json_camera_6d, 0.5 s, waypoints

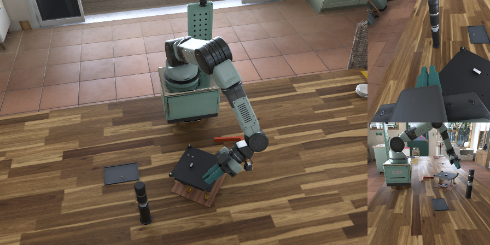R 88 203 1264, -74 65 17, -40 -63 66, 6. Camera 1213, -3 -71 -70
{"arm": {"position": [0.088, 0.203, 1.264], "rotation": [-0.538, -0.421, -0.730, -0.400, -0.635, 0.661], "gripper": 0.006}}

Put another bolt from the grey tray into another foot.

{"arm": {"position": [0.092, 0.210, 1.271], "rotation": [-0.426, -0.514, -0.745, -0.395, -0.635, 0.664], "gripper": 0.000}}
